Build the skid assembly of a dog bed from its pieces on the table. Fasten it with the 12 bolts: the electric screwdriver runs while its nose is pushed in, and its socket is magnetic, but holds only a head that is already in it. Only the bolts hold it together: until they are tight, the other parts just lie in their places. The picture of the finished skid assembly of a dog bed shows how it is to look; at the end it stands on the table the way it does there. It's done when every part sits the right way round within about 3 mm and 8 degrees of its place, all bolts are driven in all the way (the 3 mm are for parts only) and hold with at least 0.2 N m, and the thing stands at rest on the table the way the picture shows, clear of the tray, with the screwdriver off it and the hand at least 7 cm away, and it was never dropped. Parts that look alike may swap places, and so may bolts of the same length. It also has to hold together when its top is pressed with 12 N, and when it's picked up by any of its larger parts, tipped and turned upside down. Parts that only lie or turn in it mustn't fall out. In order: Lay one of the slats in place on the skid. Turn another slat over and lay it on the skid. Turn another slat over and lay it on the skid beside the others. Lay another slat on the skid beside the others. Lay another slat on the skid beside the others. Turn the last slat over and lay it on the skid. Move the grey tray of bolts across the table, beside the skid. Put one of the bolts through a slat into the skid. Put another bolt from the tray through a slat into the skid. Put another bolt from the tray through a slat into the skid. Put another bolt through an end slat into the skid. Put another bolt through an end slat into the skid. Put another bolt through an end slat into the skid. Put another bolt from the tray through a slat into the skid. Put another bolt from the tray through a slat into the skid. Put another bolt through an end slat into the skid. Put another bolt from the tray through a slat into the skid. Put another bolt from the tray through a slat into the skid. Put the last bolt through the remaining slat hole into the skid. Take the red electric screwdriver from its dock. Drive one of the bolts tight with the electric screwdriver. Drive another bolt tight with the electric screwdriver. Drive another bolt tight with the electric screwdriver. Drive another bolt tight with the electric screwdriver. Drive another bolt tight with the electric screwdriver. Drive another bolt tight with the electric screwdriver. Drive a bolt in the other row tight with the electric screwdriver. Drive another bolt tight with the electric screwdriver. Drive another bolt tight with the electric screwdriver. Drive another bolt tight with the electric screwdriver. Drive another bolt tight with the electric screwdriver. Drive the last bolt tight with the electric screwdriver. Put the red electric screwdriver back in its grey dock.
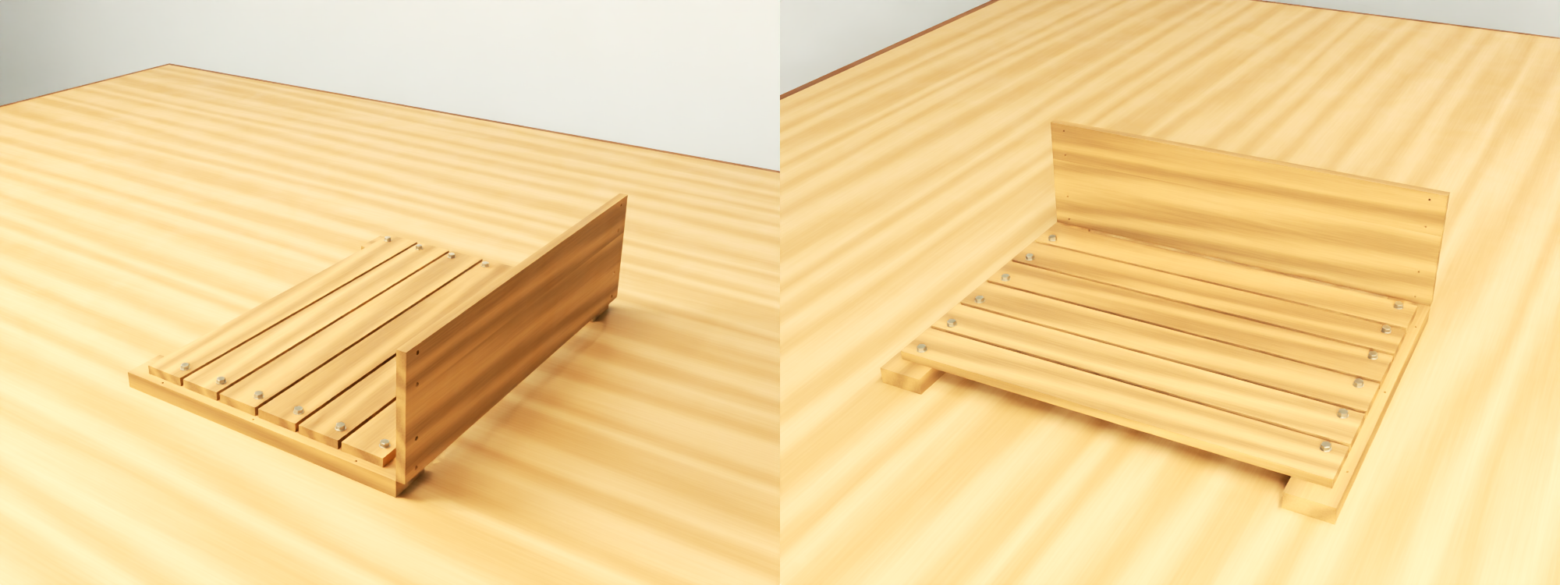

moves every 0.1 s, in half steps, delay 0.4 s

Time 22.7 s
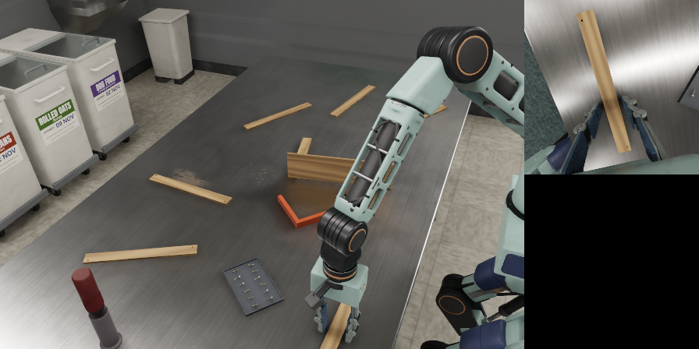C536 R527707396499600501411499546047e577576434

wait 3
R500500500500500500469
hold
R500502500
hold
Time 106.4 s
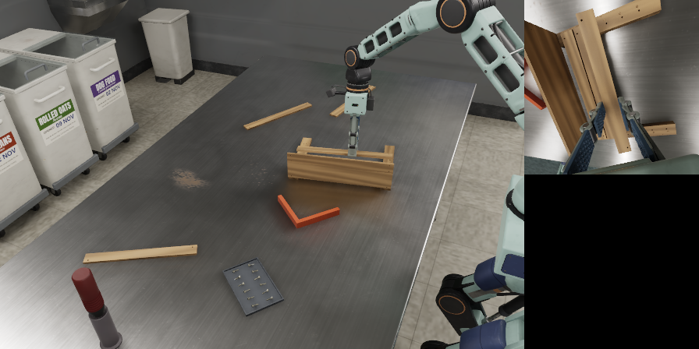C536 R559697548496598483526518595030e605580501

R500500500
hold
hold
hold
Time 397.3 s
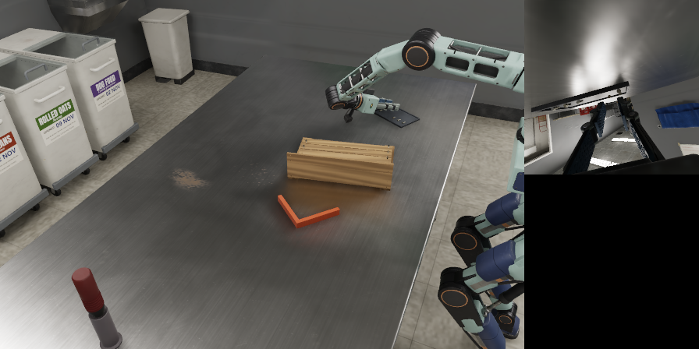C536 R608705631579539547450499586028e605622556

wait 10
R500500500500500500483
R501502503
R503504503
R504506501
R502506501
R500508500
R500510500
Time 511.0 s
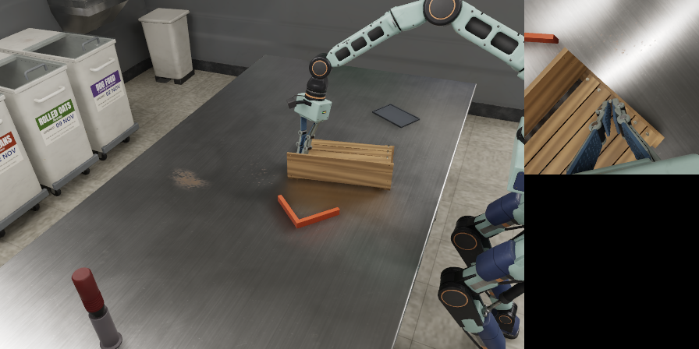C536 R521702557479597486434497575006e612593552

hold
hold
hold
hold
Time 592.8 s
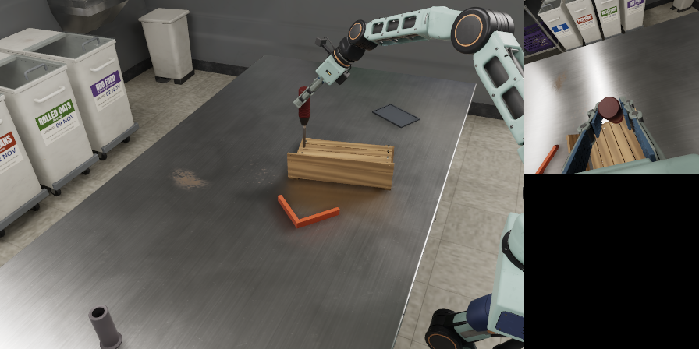C536 R523661572443577528546501589036e608584481

hold
hold
hold
R501512498
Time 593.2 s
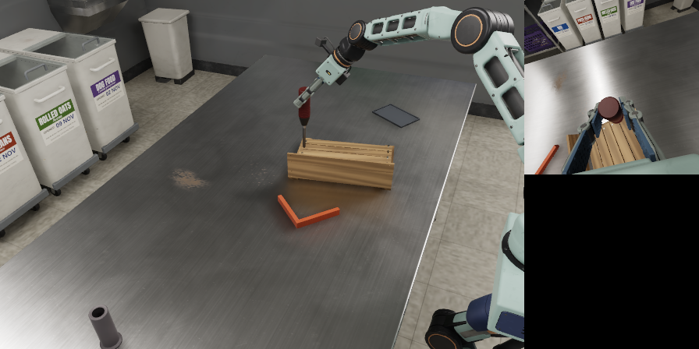C536 R523662572443577528546501589036e608584481

hold
R500512500
hold
hold
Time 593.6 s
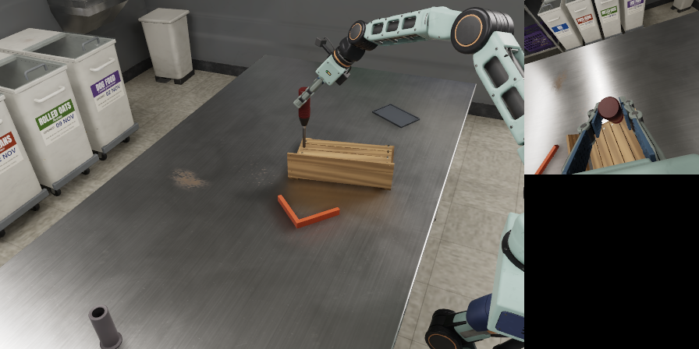C536 R523662571443577528546501589036e608584481

R500512500
hold
hold
R498514499
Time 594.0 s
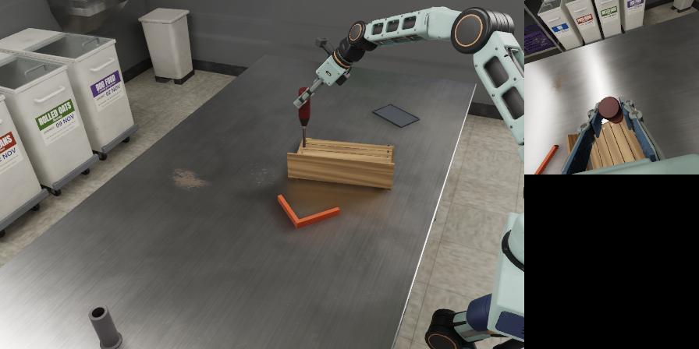C536 R523662571443577528546501589036e608584481

hold
hold
hold
R500514500
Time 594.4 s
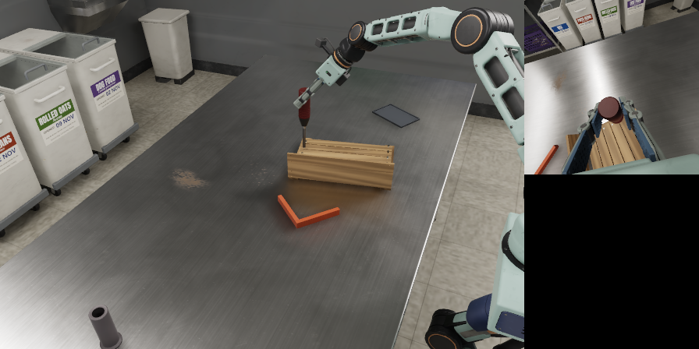C536 R523662571443577528546501589036e608584481

hold
hold
hold
hold
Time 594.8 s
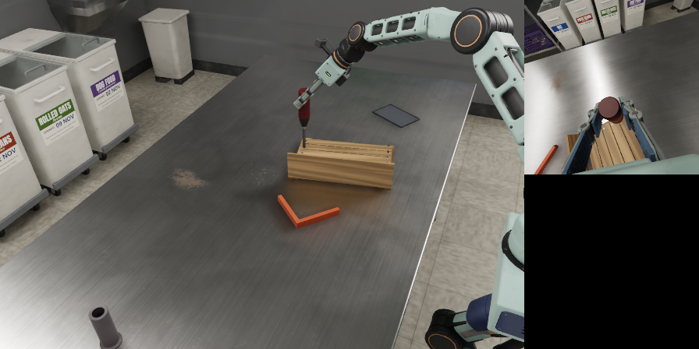C536 R523663571443577528546501589036e608585481

R500514500
hold
hold
R500514500
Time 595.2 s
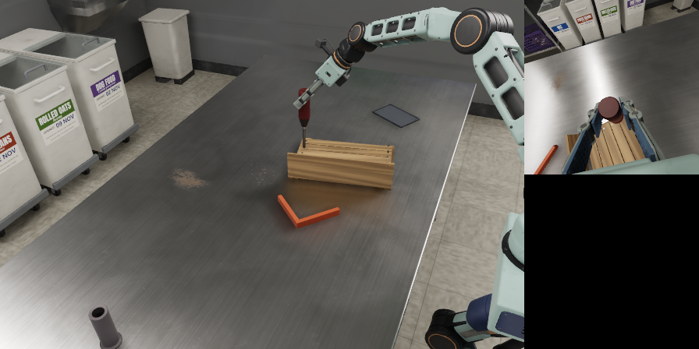C536 R523663571443577528546501589036e608585481

hold
hold
hold
hold
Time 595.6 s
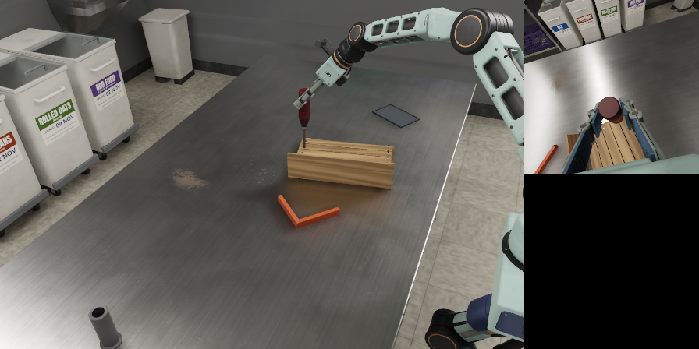C536 R523663571443577528546501589036e608585481

hold
hold
hold
hold
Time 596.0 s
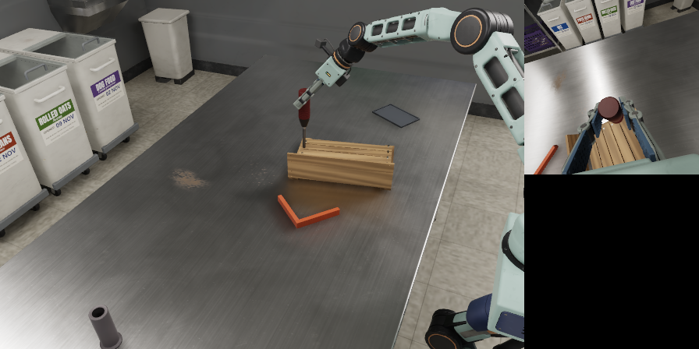C536 R523663571443577528546501589036e608585481

R501512503
R507502504497500503500
R518496510494500511500
R530502518490502518500
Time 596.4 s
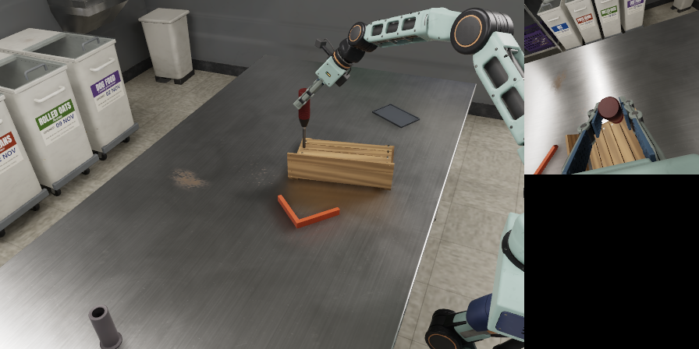C536 R523663571443577528546501589036e608585481

R539508523485502525500
R542510527485500527500
R542512525485500527500
R542516525485500527500
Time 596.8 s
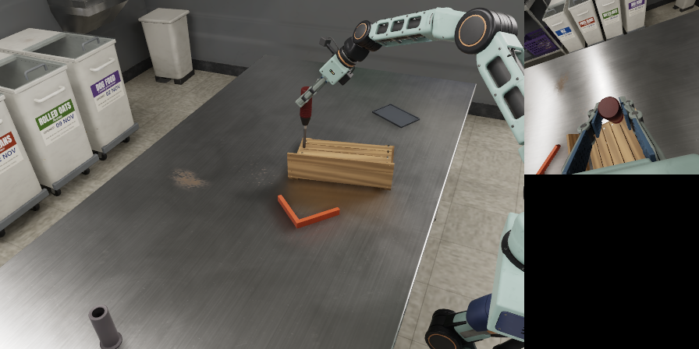C536 R526662573439575526545506589036e611586482

R539516522485500525500
R530510516489500520500
R518502510492500510500
R509496505497500503500
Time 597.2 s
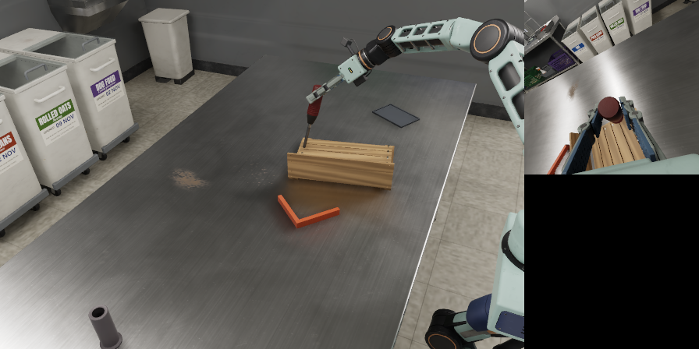C536 R536664579423562517541528587036e626598491

hold
hold
R501498498499502502500
hold
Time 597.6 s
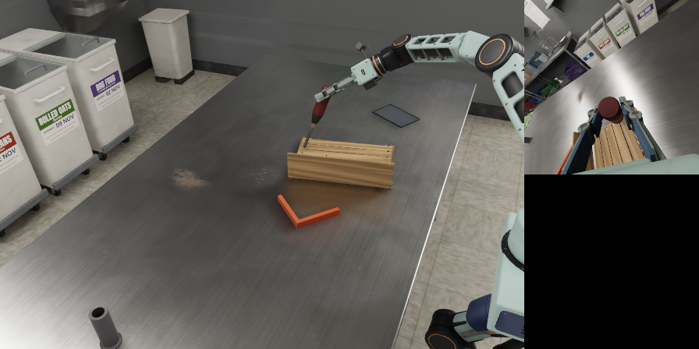C536 R541666582417555513538537585036e630606493

hold
hold
hold
hold
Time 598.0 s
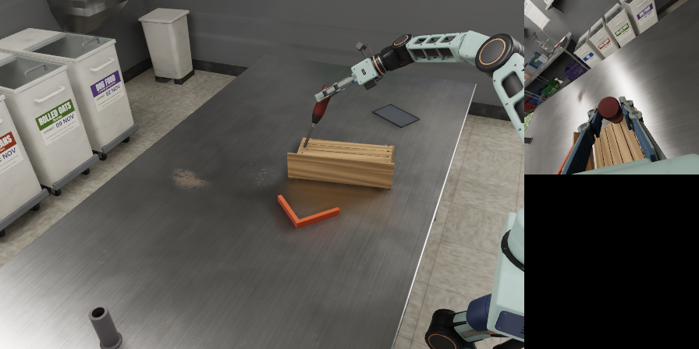C536 R541666582417554514539538584036e631605493

hold
hold
hold
hold
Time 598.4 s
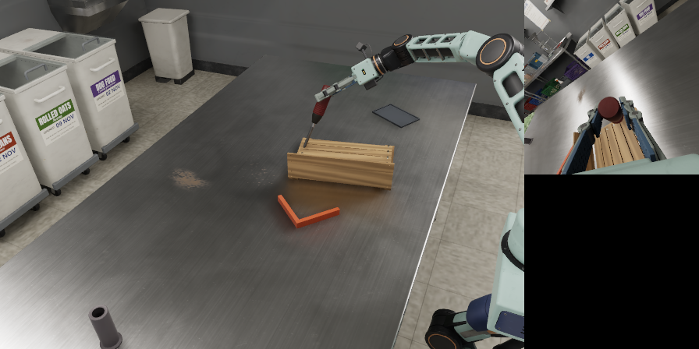C536 R541665582417554514539538584036e631606493

hold
hold
hold
R500496500
R502490501
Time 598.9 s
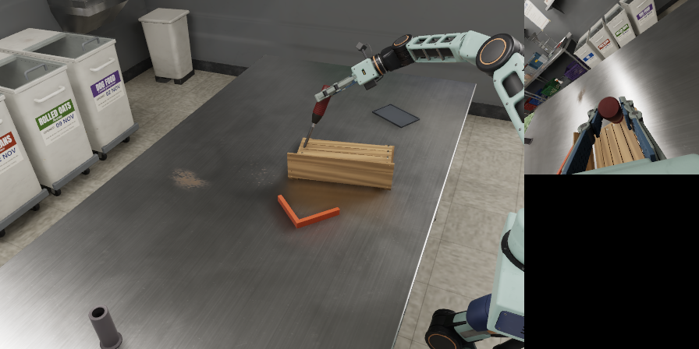C536 R541665582417554514539538584036e631606493

R498484499501500498500
R482478496504500487500
R465474492508500475500
R453472489514500471500
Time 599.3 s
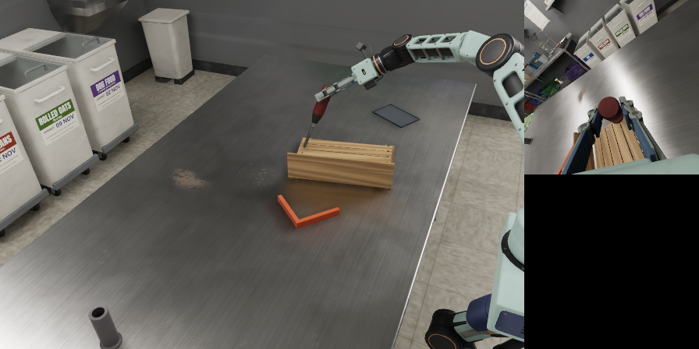C536 R541665582417554514538538584036e630605493

R453474489516500470500
R453480489516500470500
R454484491517500474500
R464490494516500478500
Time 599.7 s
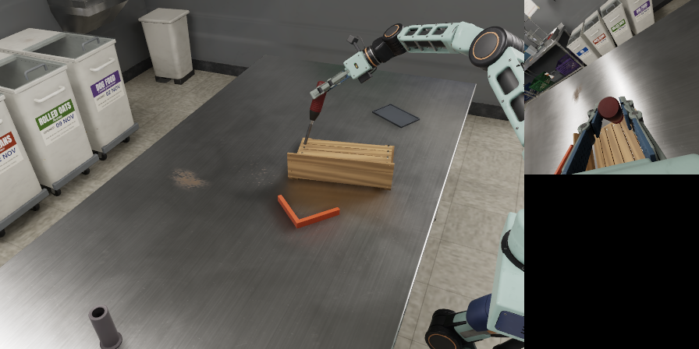C536 R534660580426565517543526586036e621597490

R476496496514498484500
R486498497
R496498499503500499500
hold
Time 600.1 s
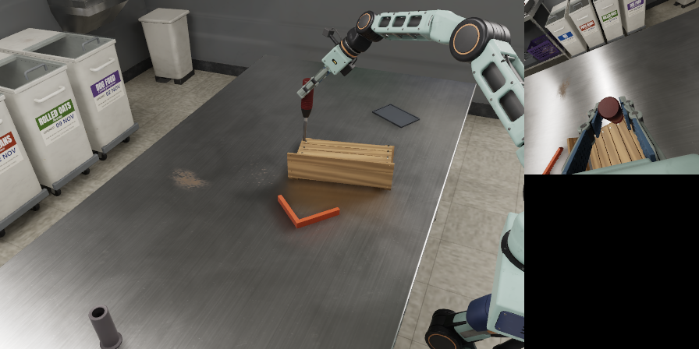C536 R526657579439575525546508588036e611591485

hold
hold
hold
hold
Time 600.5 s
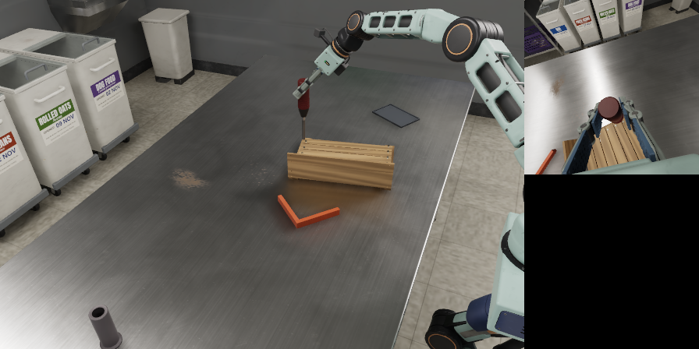C536 R523657578443577528546501589036e606590483

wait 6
R502500501
R505502504
R509504505
R508504507
R504504506
R503506503
R504506501501500498500
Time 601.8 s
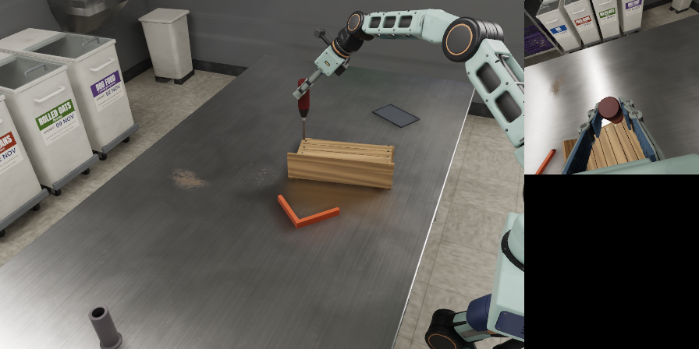C536 R524658579443577528546501589036e606590484

R502504501
R500504500
hold
R500506500
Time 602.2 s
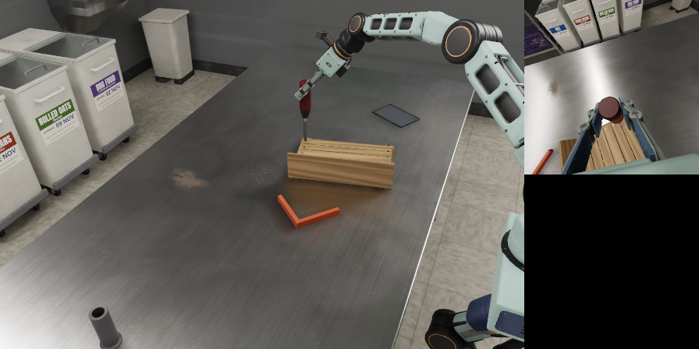C536 R524660580443577528546501589036e606591484

R500508500
R497510501
R497512501
R500514500
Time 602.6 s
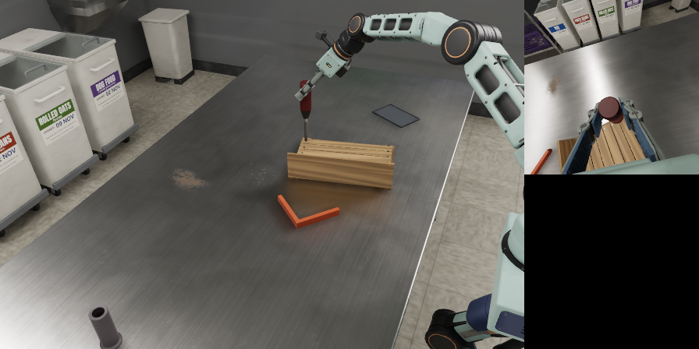C536 R525660580444578528546501589036e606592484

R500514500
hold
hold
R496512501
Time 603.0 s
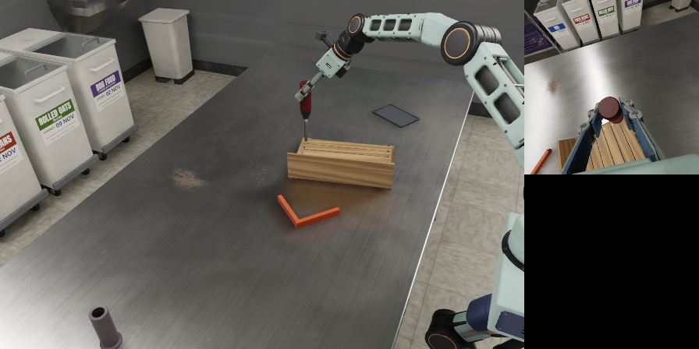C536 R525661580444578528546501589036e606592485

R501514504
hold
R499514497498500499500
hold
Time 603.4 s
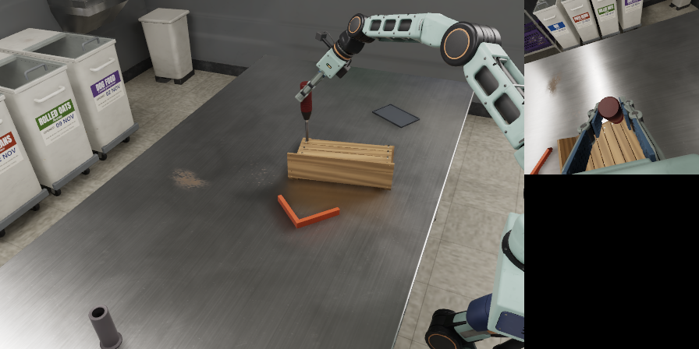C536 R524661580444578528546502589036e606593485

R501516503
hold
hold
hold
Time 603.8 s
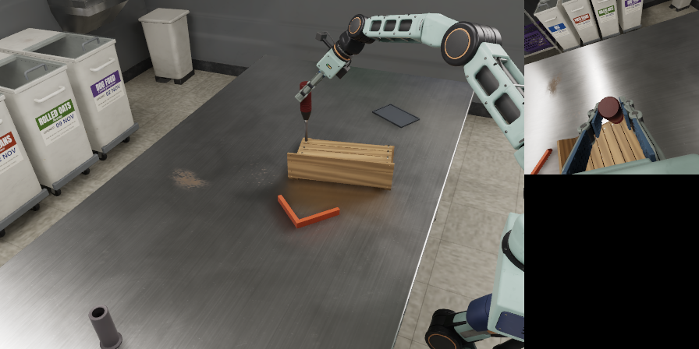C536 R524661580443577529546501589036e606592485

hold
R498514499
hold
hold
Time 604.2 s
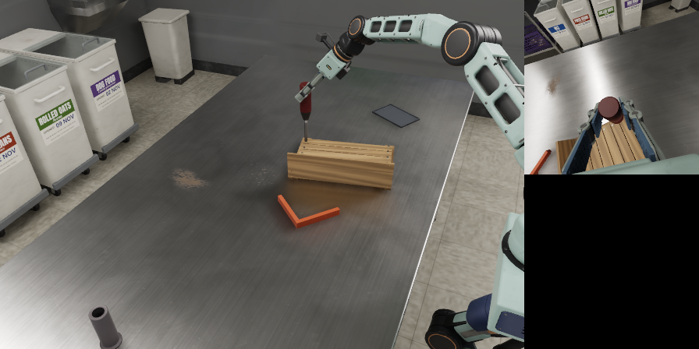C536 R525661580444578528546501589036e606593485

R499514502
hold
hold
hold
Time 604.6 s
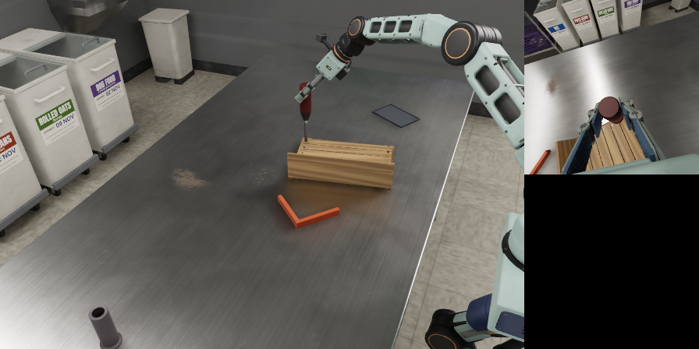C536 R525662580444578529546501589036e606592485

R500514500
hold
R500514500
hold
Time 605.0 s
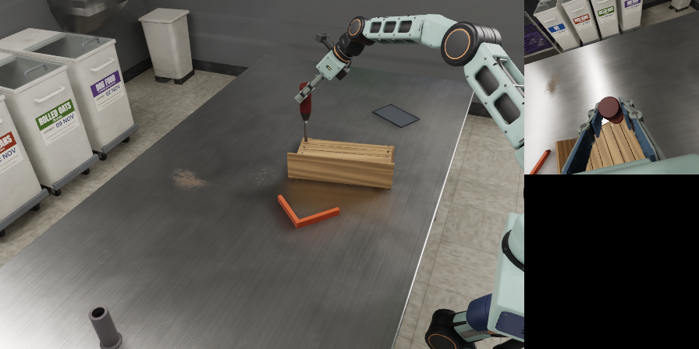C536 R525662580444578528546501589036e606593485

hold
R500514500
hold
R499514502
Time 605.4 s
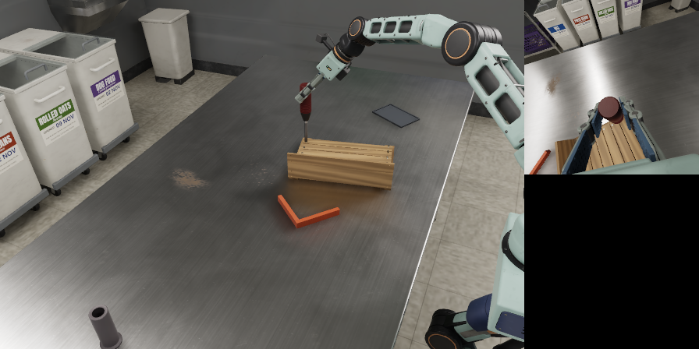C536 R525662580444577528546501589036e606593485

R499516502
hold
R500516500
hold
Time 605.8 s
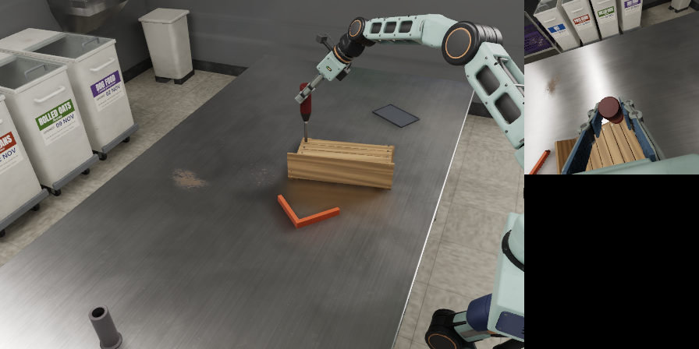C536 R525662580444577529546501589036e606593485

hold
R497516501
hold
hold
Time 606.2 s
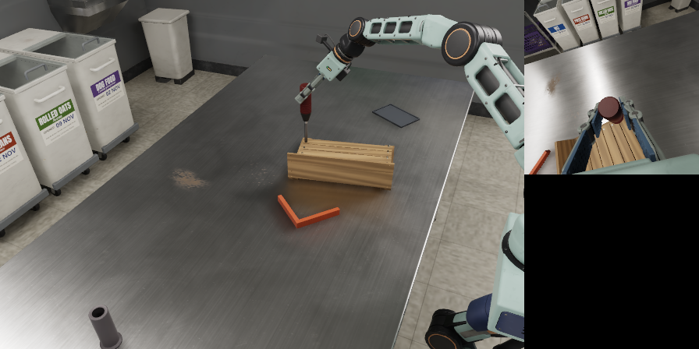C536 R525663580443577529546501589036e606593485

R500516500
hold
hold
hold
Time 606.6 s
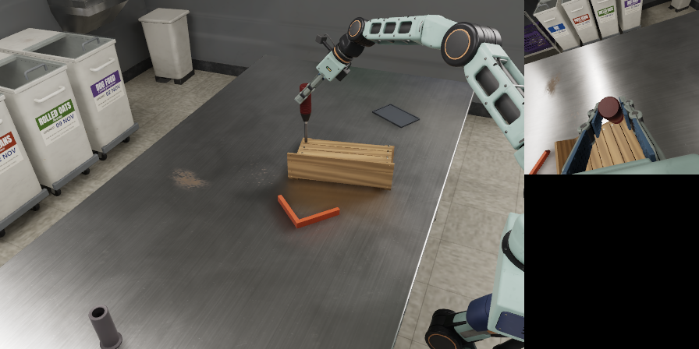C536 R525663580444578528546501589036e606593485

hold
hold
hold
R496510499501500496500
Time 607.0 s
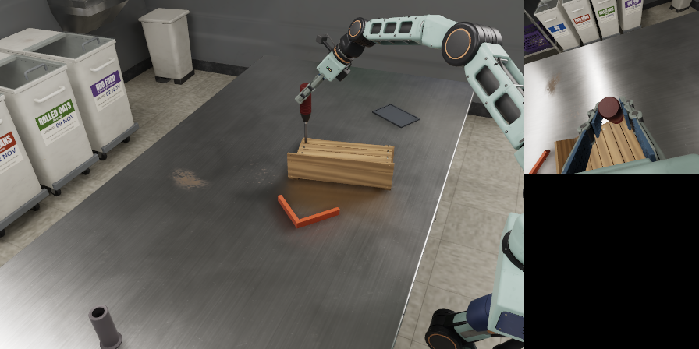C536 R525663580443577528546501589036e606593485

R489500496503500492500
R478496490507500485500
R466504482511500479500
R459510478515500473500
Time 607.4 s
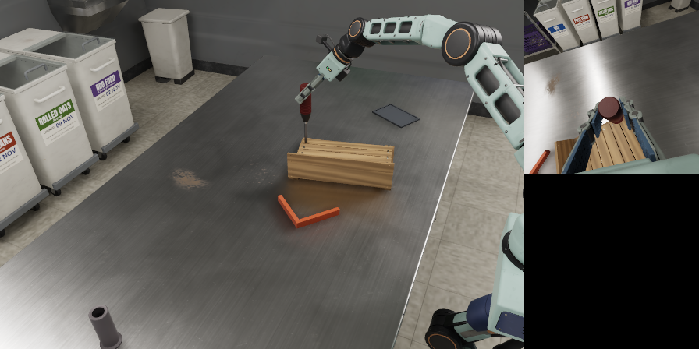C536 R525663580444578529546501589036e606593485

R455512477516500472500
R457516477515498473500
R459520478515498473500
R465516480514500477500
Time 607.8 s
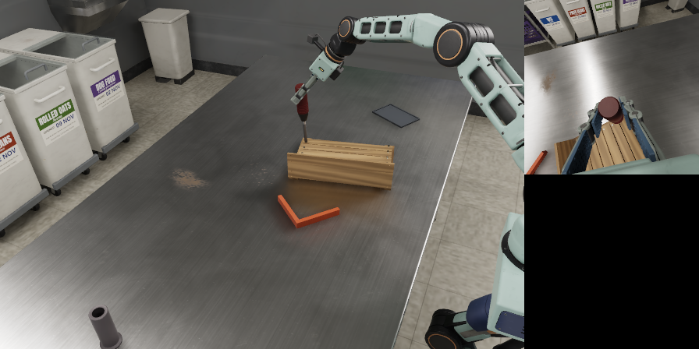C536 R520662578452581532546492588036e599591481

R473508485511500485500
R486500491507498492500
R493496496
hold
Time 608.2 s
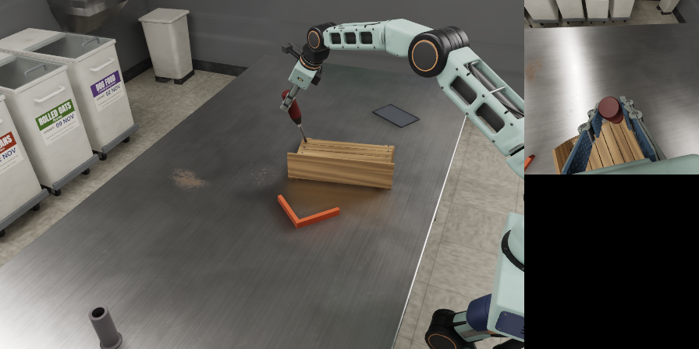C536 R511664573469585542542472586036e584591474

hold
hold
hold
hold
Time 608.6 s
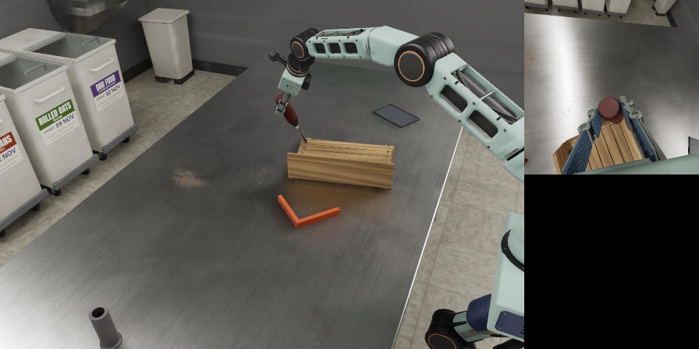C536 R507666570477585547539464585036e578593470

hold
hold
hold
hold
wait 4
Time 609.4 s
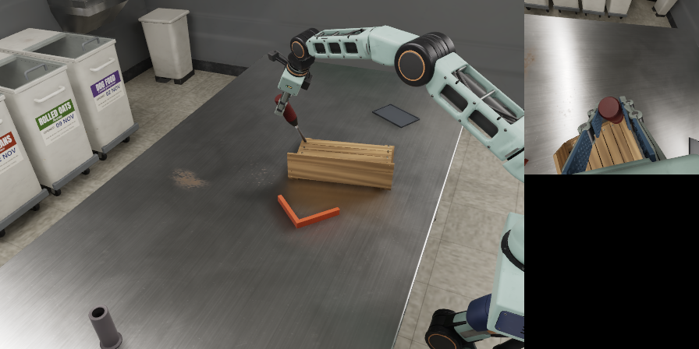C536 R506666570476585547539464585036e578592470

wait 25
R502494501
R503488499
R518480497499502502500
R541474497496502505500
R568472498493500508500
R586474495492500510500
R593476493492502512500
R597478493490502511500
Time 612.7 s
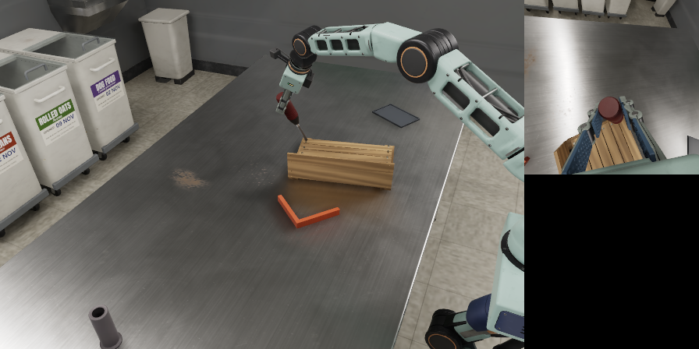C536 R510663570475585546540466585036e581588469

R601480496490500511500
R602482498491500514500
R604484499491500514500
R602488496492500512500
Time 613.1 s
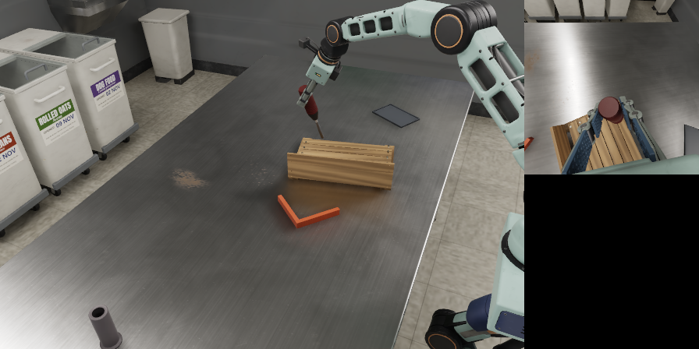C536 R530658569468585541544475586036e598574469

R603490494492500512500
R603492494491500514500
R601494494493498515500
R597498493494498513500
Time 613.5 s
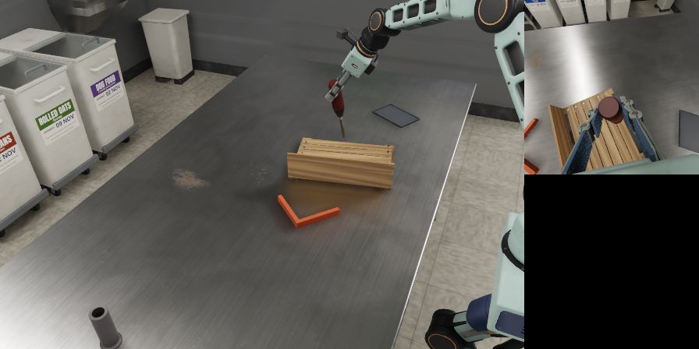C536 R552655568459584536546485588036e617567469

R589500494494500513500
R577502496494500511500
R562506498495498509500
R546510496498498506500
